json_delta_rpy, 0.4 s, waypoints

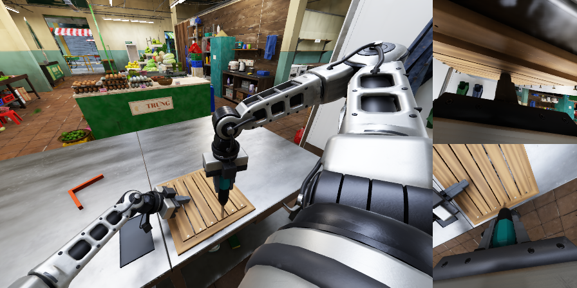R 291 -300 948, 1 0 -100, -53 -85 0, 32. L 436 -251 799, -10 -80 -60, 99 -12 0, 0. Base. Head -47 33. Camera 100 -64 1294, 57 -61 -54, -73 -68 0

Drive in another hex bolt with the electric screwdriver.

{"right": {"position": {"x": 0.4, "y": -0.4, "z": -5.5}, "rotation": {"roll": 0.2, "pitch": 0.1, "yaw": 0.0}, "grip": 0.00}, "left": {"position": {"x": -0.1, "y": 0.4, "z": -3.3}, "rotation": {"roll": 0.5, "pitch": -0.2, "yaw": 0.1}}, "base": {"forward": 0.5, "left": 0.0, "turn_left": 0.0}, "head": {"pan": 0.1, "tilt": 0.0}}
